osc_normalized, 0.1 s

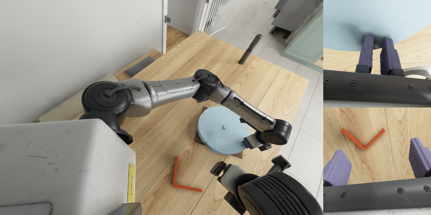R 362 38 274, 13 11 -98, 64 -77 0, 94. L 607 182 64, 0 0 -100, 97 25 0, 16. Base. Camera 165 66 686, 4 49 -87, 100 -8 0

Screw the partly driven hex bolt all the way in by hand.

[0.000, 0.000, 0.000, 0.000, 0.000, 0.000, -1.00, 0.000, 0.000, 0.000, 0.000, 0.000, 0.000, 1.00, 0.000, 0.000, 0.000]
